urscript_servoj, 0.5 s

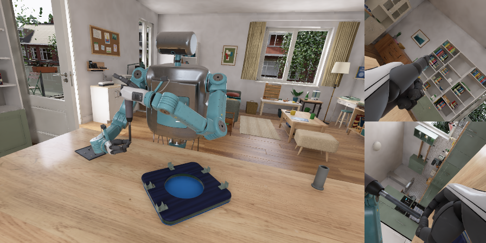R joints 27 17 -21 75 127 -58 -2, 498 -47 160, -33 91 26, 94 34 -1, 0, tips 18 39 106, 19 52 108, 7 44 67. L joints 57 10 -37 92 108 -51 40, 460 -100 392, -63 -77 10, -78 63 -4, 0, tips 65 -95 80, 22 -33 66, 5 -30 61. Torso joints 269. Base. Camera 1108 356 497, -91 -27 -30, -31 95 7
servoj([0.4691, 0.2904, -0.3682, 1.3103, 2.2216, -1.0157, -0.0303]) # right
rq_move(255) # right
set_thumb([0.018, 0.039, 0.106]) # right
set_index([0.019, 0.052, 0.108]) # right
set_middle([0.007, 0.044, 0.067]) # right
servoj([0.9901, 0.1759, -0.6451, 1.6038, 1.8905, -0.8928, 0.6942]) # left
rq_move(255) # left
set_thumb([0.065, -0.095, 0.080]) # left
set_index([0.022, -0.033, 0.066]) # left
set_middle([0.005, -0.030, 0.061]) # left
set_torso([0.269])
set_base([0.000, 0.000, 0.0000])

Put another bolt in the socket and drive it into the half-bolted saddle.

servoj([0.4686, 0.2905, -0.3683, 1.3112, 2.2216, -1.0152, -0.0302]) # right
set_thumb([0.019, 0.041, 0.105]) # right
set_index([0.019, 0.050, 0.107]) # right
set_middle([0.007, 0.044, 0.068]) # right
servoj([0.9776, 0.2113, -0.6763, 1.6842, 1.7797, -0.7849, 0.7939]) # left
set_thumb([0.063, -0.096, 0.080]) # left
set_index([0.022, -0.036, 0.061]) # left
set_middle([0.005, -0.034, 0.058]) # left
set_base([0.000, 0.000, 0.0001])
